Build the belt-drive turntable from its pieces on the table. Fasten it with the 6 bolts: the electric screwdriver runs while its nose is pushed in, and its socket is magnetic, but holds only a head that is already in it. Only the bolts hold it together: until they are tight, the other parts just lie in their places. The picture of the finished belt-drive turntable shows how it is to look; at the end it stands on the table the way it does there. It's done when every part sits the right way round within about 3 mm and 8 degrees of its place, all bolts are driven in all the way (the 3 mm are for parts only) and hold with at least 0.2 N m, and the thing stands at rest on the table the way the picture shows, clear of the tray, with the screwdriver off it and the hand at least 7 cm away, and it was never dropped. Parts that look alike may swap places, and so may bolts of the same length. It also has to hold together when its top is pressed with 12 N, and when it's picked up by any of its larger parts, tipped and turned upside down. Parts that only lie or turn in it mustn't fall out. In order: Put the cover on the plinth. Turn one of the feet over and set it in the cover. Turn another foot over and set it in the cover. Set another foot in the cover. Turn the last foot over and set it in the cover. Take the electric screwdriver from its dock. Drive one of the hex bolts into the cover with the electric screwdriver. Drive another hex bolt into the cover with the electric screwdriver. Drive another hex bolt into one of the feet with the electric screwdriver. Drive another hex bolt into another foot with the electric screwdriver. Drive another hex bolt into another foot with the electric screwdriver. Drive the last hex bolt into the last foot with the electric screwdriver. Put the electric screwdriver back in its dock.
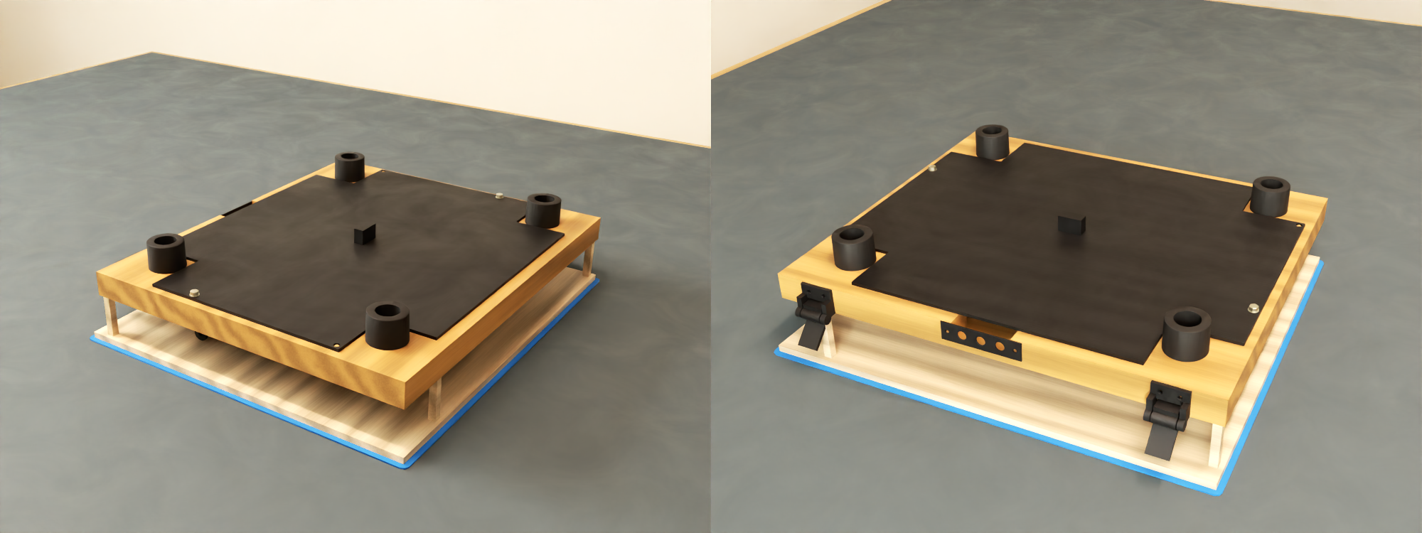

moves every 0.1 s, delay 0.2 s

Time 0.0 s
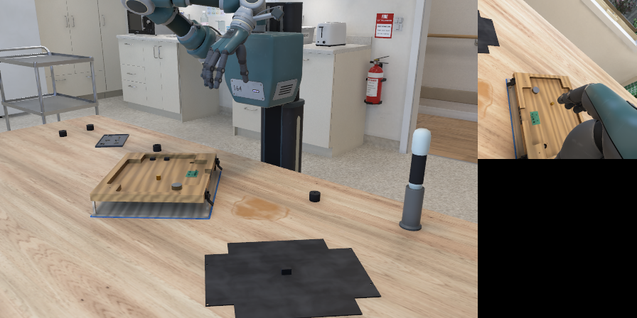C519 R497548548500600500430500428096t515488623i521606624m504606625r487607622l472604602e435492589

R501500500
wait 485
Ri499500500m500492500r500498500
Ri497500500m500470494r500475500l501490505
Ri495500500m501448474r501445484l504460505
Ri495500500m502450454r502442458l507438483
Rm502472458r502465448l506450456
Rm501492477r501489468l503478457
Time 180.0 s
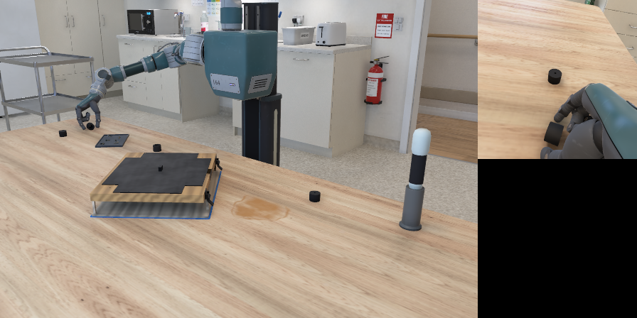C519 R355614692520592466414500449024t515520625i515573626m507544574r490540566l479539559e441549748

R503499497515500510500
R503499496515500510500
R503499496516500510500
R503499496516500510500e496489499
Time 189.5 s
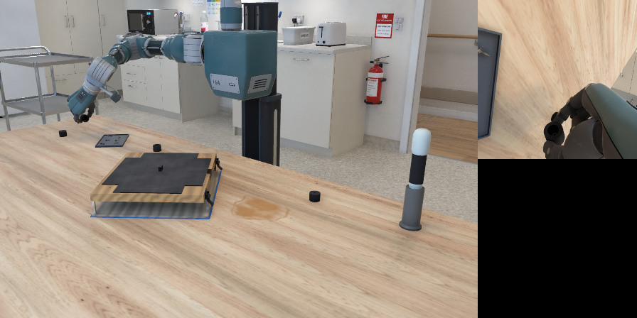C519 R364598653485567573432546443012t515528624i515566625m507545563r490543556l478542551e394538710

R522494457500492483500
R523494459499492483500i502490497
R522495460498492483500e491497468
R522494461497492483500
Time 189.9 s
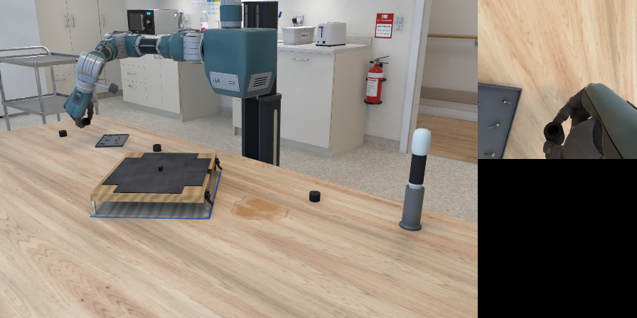C519 R372596633494569572453562437012t515528624i515566625m507545563r490543556l478542551e387536694

R524493462497491483500i501491498
R525493464497491483500
R525492465497491484500e497499471
R525493465496491484500
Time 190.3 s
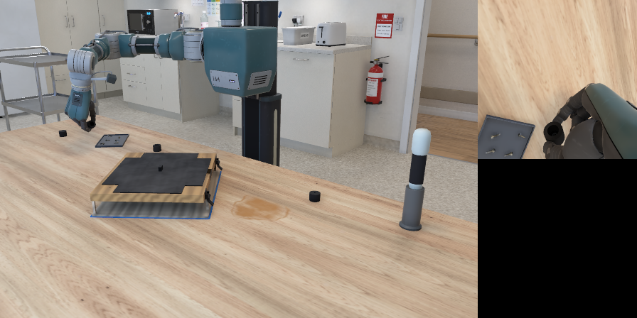C519 R383593614504573568482568429012t515528624i515566625m507545563r490543556l478542551e384536680

R525493465495491484500
R526493468495491484500
R526491470495491484500e501504475
R525491471495491484500
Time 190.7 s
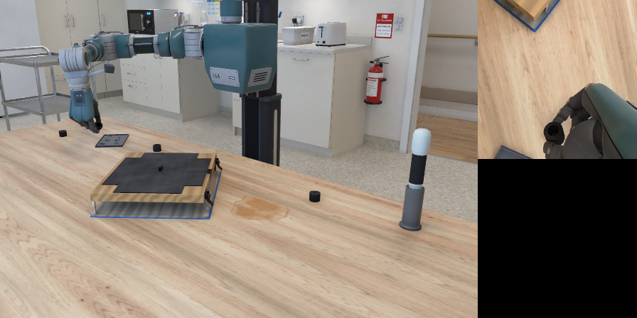C519 R393590599513575564508564424012t515528624i515566625m507545563r490543556l478542551e383537668

R524490471494492484500
R524491472494492484500
R524491473494491484500
R525491474494491484500e504508475
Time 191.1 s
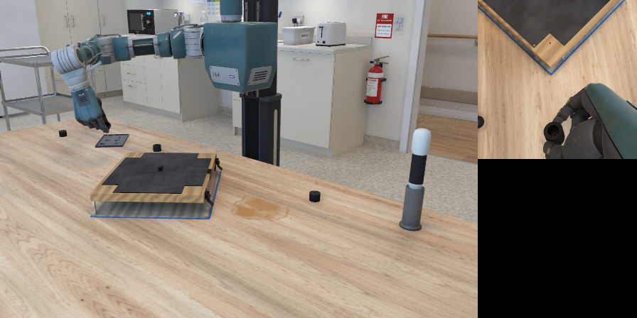C519 R402587588522577561529554421012t515528624i515566625m507545563r490543556l478542551e384539657

R525491476494492485500
R524490477493492485500
R524492477493492484500
R523506479493492484500
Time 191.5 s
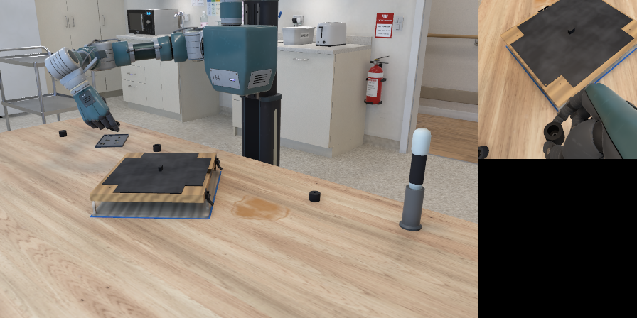C519 R413583575533576556553535422012t515528624i515566625m507545563r490543556l478542551e386543647

R521519480493492484500e508525479
R519526481493493485500
R518526481494494487500
R516521485495496490500
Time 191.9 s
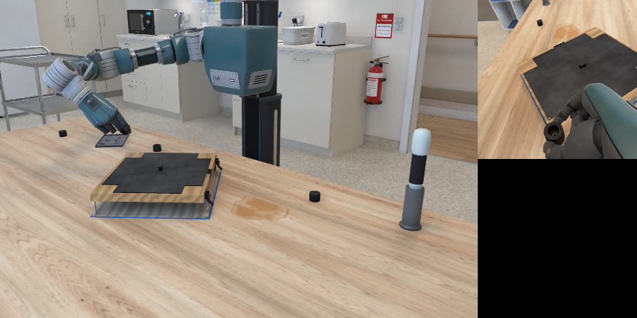C519 R422589566544573553567512427012t515528624i515566625m507545563r490543556l478542551e390553637

R513517489496497493500
R507510494497498496500t501509498
hold
hold
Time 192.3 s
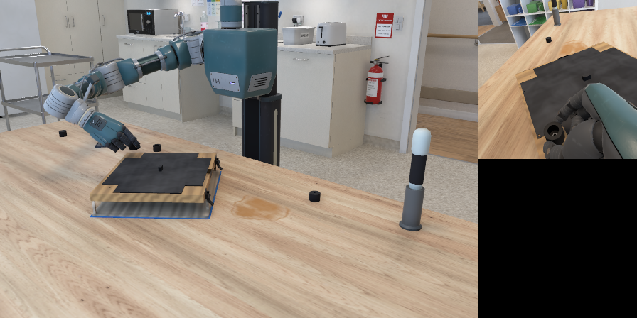C519 R427596560549571551572500431012t515528624i515566625m507545563r490543556l478542551e395560631

hold
hold
hold
hold
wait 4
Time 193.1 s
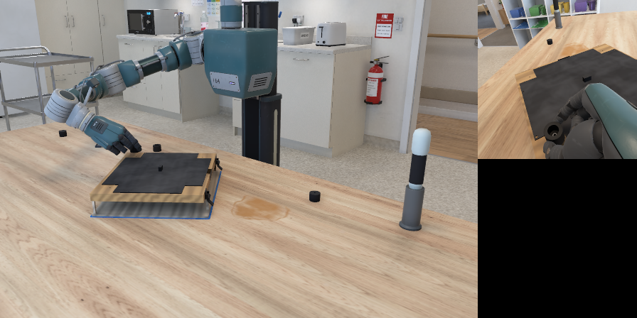C519 R427596560549571550572500430012t515528624i515566625m507545563r490543556l478542551e395560631

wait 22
Rt502509498
hold
hold
hold
Rt500509498
hold
